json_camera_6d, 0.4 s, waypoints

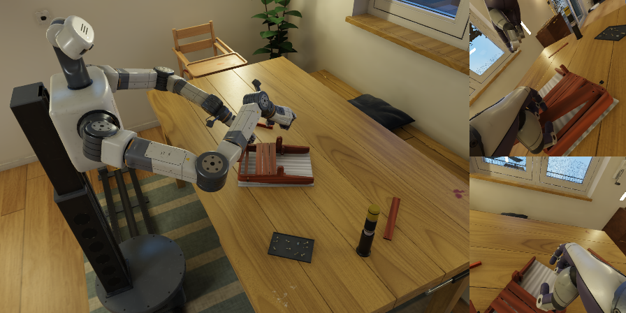R 178 -128 1396, 2 44 90, 99 -13 5, 25, tips 16 19 106, 16 75 107, 7 44 74, -10 41 66, -22 39 59. L 47 -54 1529, 25 77 58, -92 0 38, 12, tips 16 -28 106, 17 -66 107, 6 -45 63, -10 -43 56, -22 -42 51. Base. Camera 1037, -7 -77 -63
{"right": {"position": [0.178, -0.128, 1.396], "rotation": [-0.138, -0.889, 0.436, 0.990, -0.132, 0.046], "gripper": 0.025, "thumb": [0.016, 0.019, 0.106], "index": [0.016, 0.075, 0.107], "middle": [0.007, 0.044, 0.074], "ring": [-0.010, 0.041, 0.066], "little": [-0.022, 0.039, 0.059]}, "left": {"position": [0.047, -0.054, 1.529], "rotation": [-0.294, 0.633, -0.716, -0.924, 0.004, 0.383], "gripper": 0.012, "thumb": [0.016, -0.028, 0.106], "index": [0.017, -0.066, 0.107], "middle": [0.006, -0.045, 0.063], "ring": [-0.010, -0.043, 0.056], "little": [-0.022, -0.042, 0.051]}, "base": [0.000, 0.000, 0.000]}

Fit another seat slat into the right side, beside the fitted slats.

{"right": {"position": [0.177, -0.128, 1.396], "rotation": [-0.137, -0.890, 0.435, 0.990, -0.130, 0.046], "gripper": 0.025, "thumb": [0.016, 0.019, 0.106], "index": [0.016, 0.075, 0.107], "middle": [0.007, 0.043, 0.074], "ring": [-0.010, 0.041, 0.066], "little": [-0.021, 0.040, 0.058]}, "left": {"position": [0.070, -0.029, 1.508], "rotation": [-0.097, 0.634, -0.767, -0.959, 0.148, 0.243], "gripper": 0.000, "thumb": [0.017, -0.035, 0.102], "index": [0.019, -0.059, 0.105], "middle": [0.006, -0.045, 0.063], "ring": [-0.010, -0.043, 0.055], "little": [-0.021, -0.042, 0.051]}, "base": [0.000, 0.000, 0.000]}
